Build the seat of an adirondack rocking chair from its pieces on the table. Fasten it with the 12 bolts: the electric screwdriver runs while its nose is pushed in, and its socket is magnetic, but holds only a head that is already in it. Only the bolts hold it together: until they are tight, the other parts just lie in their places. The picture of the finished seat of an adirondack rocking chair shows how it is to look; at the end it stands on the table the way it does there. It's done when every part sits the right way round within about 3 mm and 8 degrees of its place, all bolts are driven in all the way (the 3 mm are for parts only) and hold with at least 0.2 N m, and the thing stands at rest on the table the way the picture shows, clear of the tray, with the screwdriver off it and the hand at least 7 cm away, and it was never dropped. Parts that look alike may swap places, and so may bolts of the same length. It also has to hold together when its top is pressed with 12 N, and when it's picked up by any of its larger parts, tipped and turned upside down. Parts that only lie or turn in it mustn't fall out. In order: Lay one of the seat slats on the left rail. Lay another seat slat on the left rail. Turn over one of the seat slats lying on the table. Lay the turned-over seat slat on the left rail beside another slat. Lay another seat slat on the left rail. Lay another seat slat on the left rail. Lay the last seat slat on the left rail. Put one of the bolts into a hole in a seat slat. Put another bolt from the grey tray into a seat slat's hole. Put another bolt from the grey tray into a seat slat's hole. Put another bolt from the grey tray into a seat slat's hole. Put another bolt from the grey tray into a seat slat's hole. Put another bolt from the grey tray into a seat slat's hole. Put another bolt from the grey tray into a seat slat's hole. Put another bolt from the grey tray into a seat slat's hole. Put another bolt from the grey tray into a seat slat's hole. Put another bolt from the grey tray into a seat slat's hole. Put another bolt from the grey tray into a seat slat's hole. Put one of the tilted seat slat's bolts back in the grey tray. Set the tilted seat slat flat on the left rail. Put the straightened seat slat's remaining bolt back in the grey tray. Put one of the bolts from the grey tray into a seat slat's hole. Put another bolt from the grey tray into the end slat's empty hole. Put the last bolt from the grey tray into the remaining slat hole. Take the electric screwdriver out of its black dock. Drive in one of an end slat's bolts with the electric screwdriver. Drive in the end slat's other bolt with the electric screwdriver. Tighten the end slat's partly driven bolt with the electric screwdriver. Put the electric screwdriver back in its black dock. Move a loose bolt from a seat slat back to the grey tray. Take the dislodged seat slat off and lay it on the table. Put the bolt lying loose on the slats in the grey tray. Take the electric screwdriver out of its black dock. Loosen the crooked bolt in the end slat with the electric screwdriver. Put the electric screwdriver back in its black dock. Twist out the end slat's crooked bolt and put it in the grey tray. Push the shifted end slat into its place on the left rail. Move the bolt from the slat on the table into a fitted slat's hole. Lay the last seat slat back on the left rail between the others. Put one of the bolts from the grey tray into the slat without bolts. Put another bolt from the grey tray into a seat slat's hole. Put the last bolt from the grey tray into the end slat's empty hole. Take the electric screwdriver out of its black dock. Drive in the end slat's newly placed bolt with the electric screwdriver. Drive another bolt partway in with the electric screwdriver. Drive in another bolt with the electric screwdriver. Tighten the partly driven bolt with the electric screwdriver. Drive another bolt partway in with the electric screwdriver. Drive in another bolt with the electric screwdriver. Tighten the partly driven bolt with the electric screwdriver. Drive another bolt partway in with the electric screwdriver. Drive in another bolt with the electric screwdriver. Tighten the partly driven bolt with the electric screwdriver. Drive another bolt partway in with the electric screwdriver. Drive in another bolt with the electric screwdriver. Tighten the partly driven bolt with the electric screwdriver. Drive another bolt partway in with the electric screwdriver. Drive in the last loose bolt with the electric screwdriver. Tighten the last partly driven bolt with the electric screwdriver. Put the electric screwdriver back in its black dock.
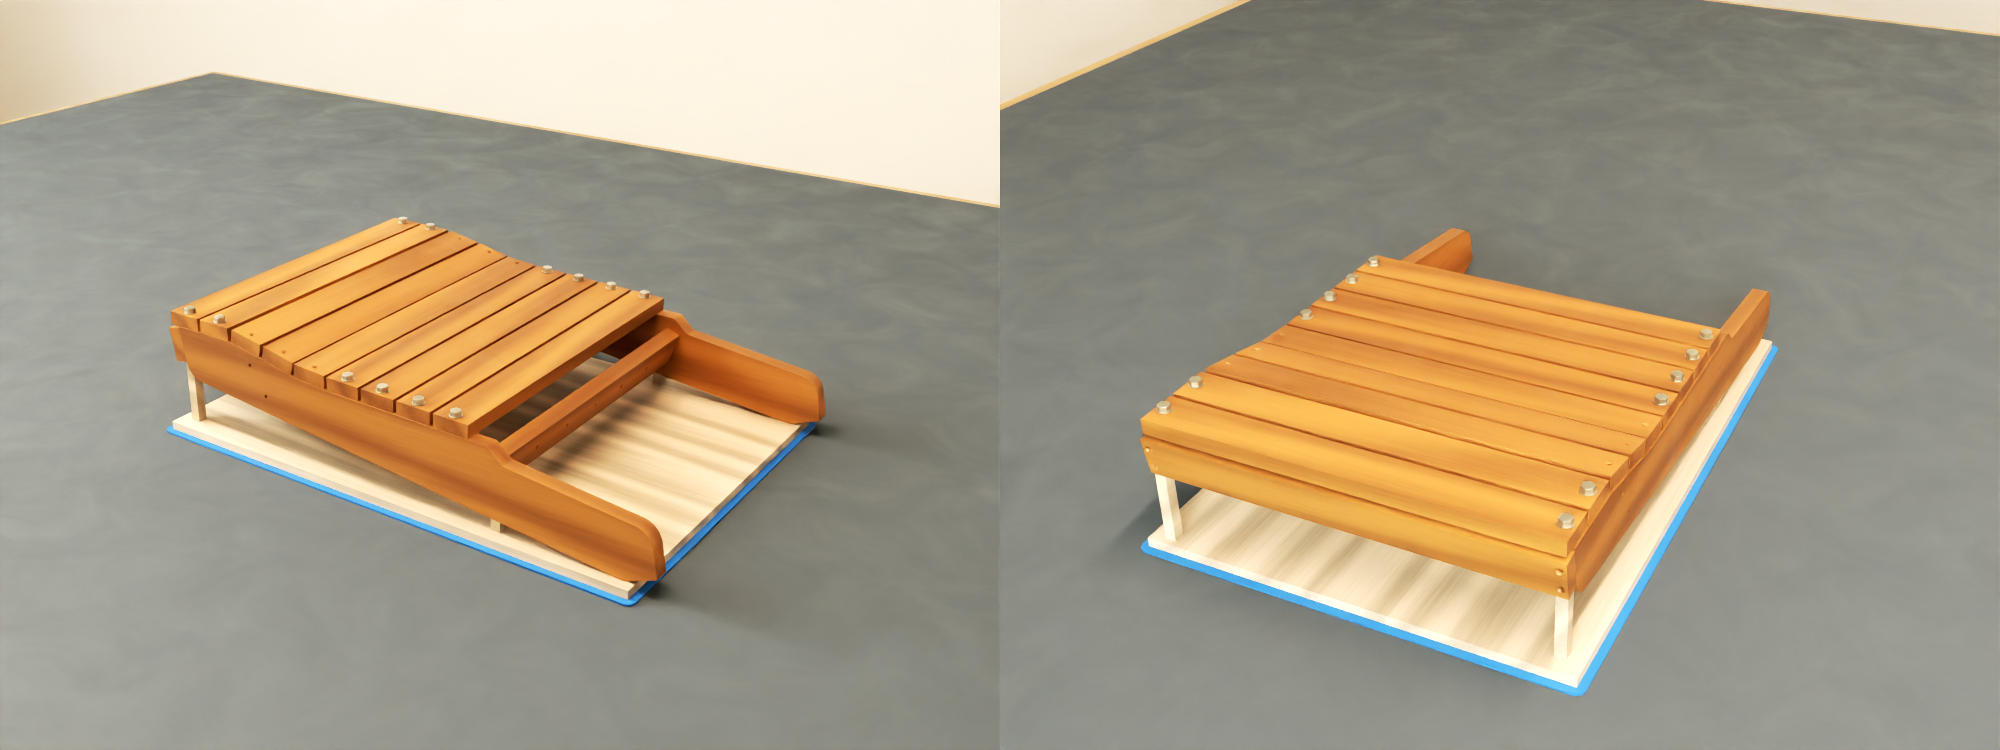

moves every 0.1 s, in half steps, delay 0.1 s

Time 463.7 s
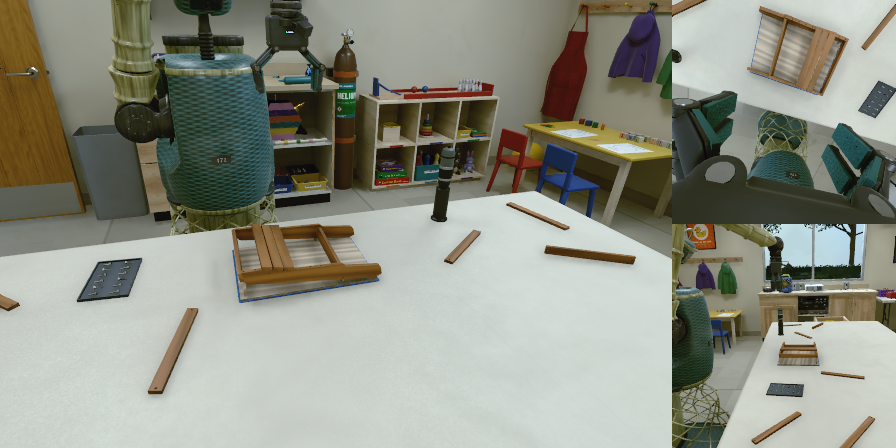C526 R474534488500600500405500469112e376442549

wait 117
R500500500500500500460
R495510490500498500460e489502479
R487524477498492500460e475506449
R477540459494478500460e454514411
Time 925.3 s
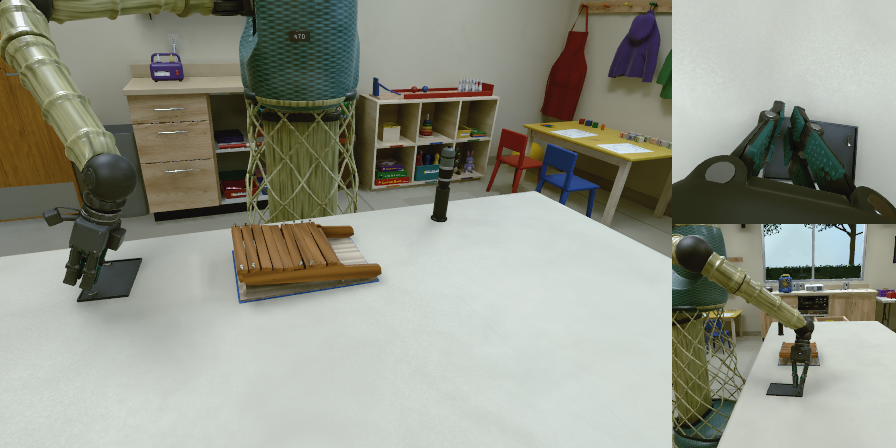C526 R374615427456590496491500600012e333492499

hold
R500500500
hold
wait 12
R502500502500500504500
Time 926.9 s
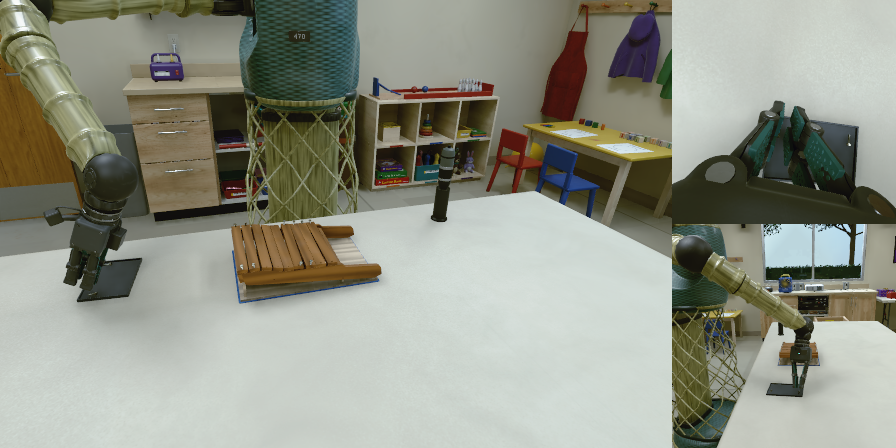C526 R374615427456590496491500600012e333492500

R504502502499500516500
R508504502498500526500
R512504499496500532500
R510506501496500534500
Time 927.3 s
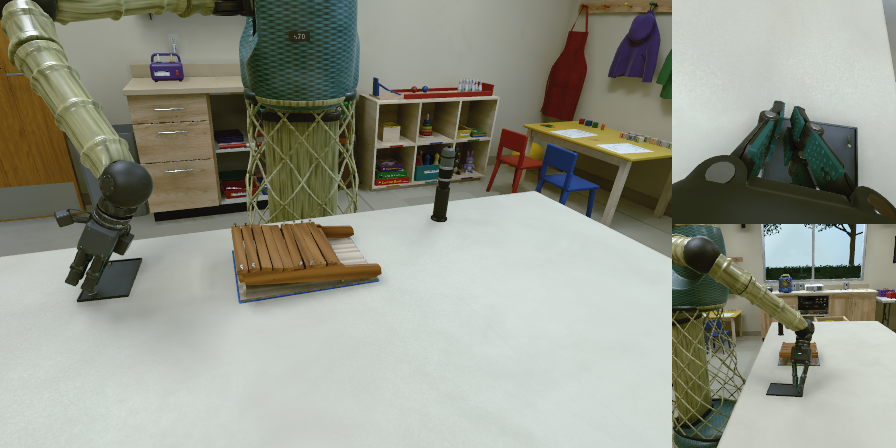C526 R375616427447585495491500600012e338493496

R510506501496500534500
R510508501498500532500
R510506501498500530500
R508504502497500524500
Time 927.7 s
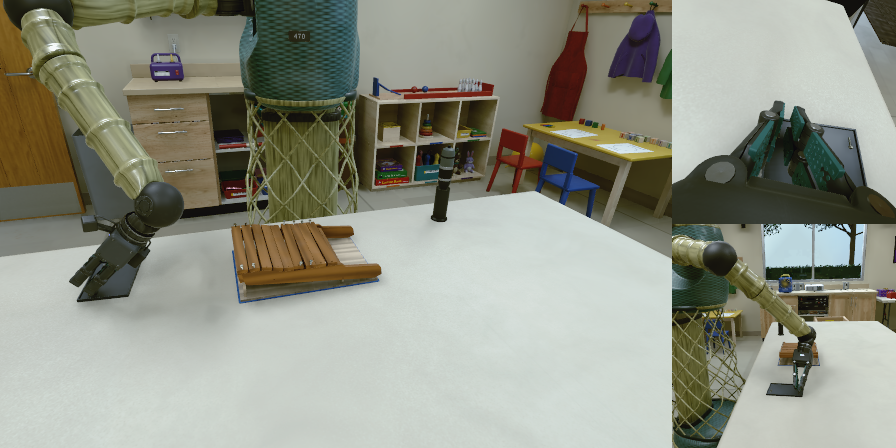C526 R377617427429570493491500600012e350496488

R506504502
hold
R498500502
R500500506
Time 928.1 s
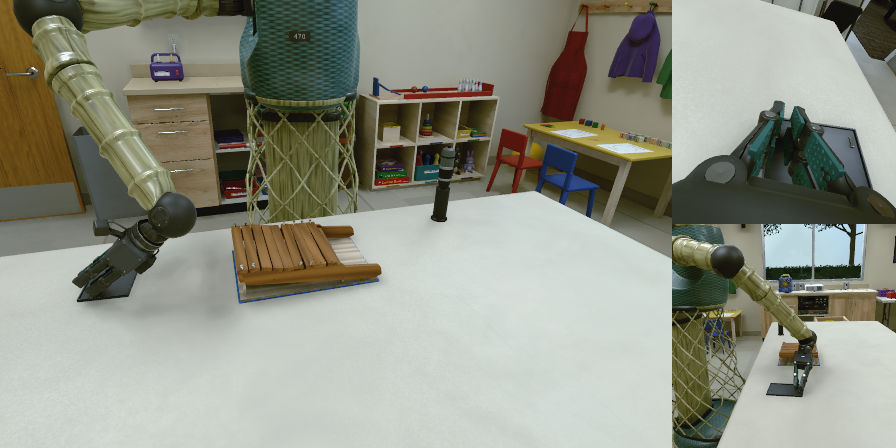C526 R378618427422562493491500600012e356498485

R500500506e494506504
R500498506
R498500506
R500500508
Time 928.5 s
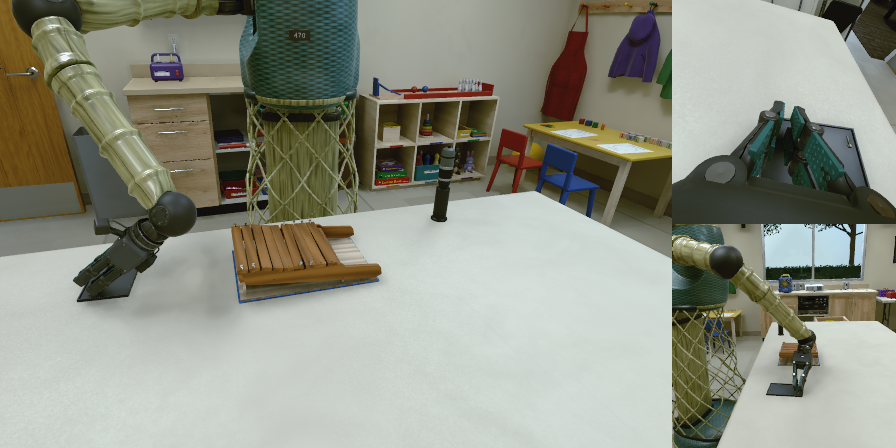C526 R378618428422562493491500600012e355498485

R500500506
R500498506
R500498508
R500498506
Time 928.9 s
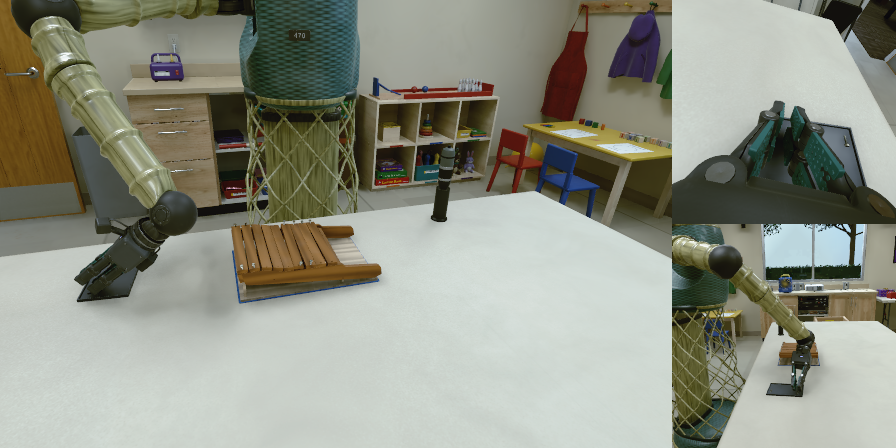C526 R378619430422562493491500600012e355498486

hold
hold
R502494502
R500490500502496498500
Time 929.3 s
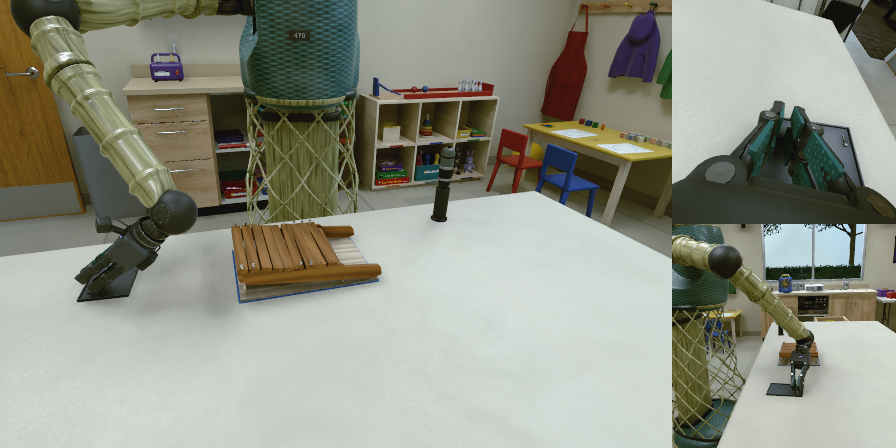C526 R377618430422562493491500600012e354498486

R496490498503486488500
R494494496507478480500
R492494497509476477500
R494494496509476477500
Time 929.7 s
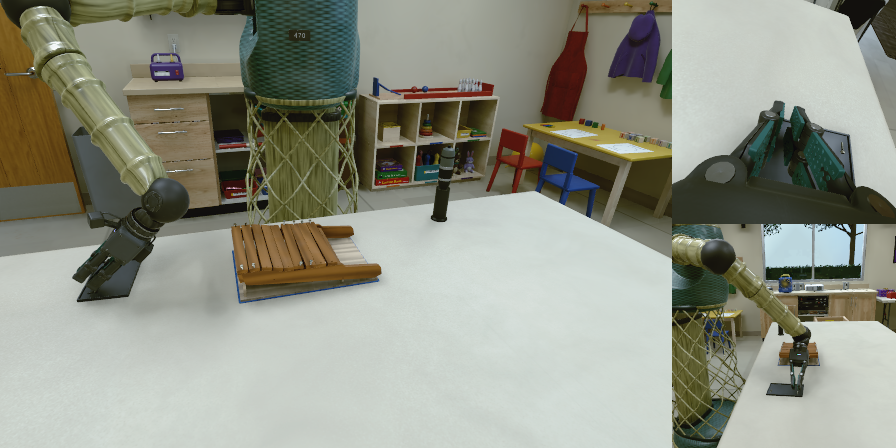C526 R377617430428568488482498598012e349494489

R496494494506476476500
R496494496506474476500
R492494497508474475500e444484542
R492494497509476477500
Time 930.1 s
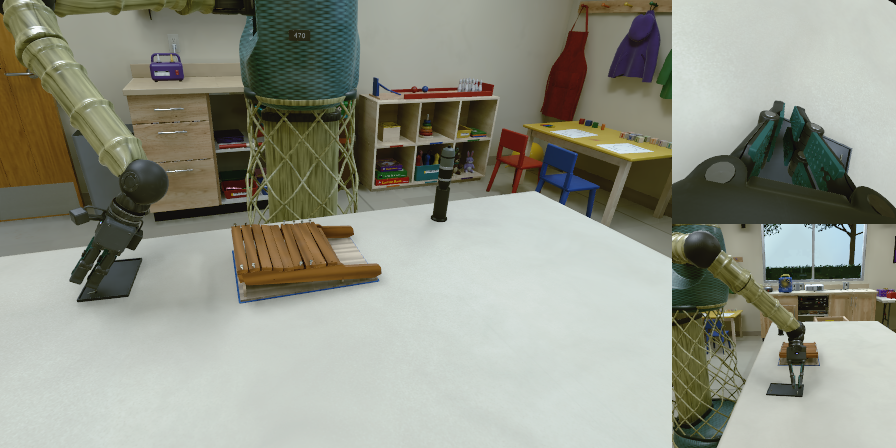C526 R376616429444580480463497593012e338489495

R494496498507476478500
R498496498507478480500
R498496498503488488500
hold
